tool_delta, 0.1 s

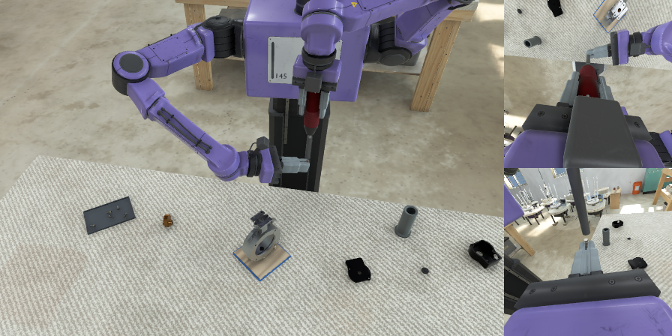R 117 757 744, 97 21 14, 14 0 -99, 3. L 125 569 739, 0 100 1, -96 -1 29, 35. Camera 1008, -2 72 70, 100 3 0

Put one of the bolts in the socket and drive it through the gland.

R500500500500500500497 L496499508500500500490
